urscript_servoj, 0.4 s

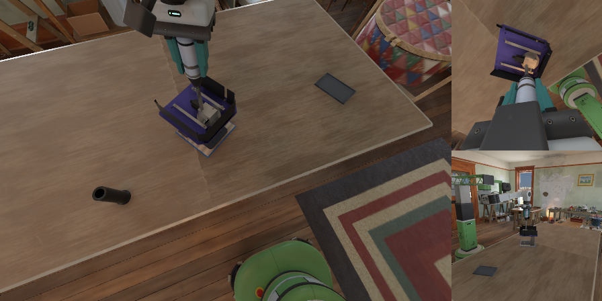R joints 34 93 -81 118 98 -96 115, 786 142 313, -1 1 -100, -50 -87 0, 36. Torso joints 427. Base. Head -20 68. Camera 496 176 562, 34 -13 -93, -34 -94 0
servoj([0.5942, 1.6306, -1.4105, 2.0639, 1.7068, -1.6778, 2.0048])
rq_move(158)
set_torso([0.427])
set_base([0.000, 0.000, 0.0000])
set_head([-0.3502, 1.1949])

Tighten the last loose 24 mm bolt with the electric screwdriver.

servoj([0.7165, 1.6532, -1.3802, 2.1022, 1.7441, -1.6912, 1.9265])
rq_move(255)
set_torso([0.421])
set_head([-0.3524, 1.1944])
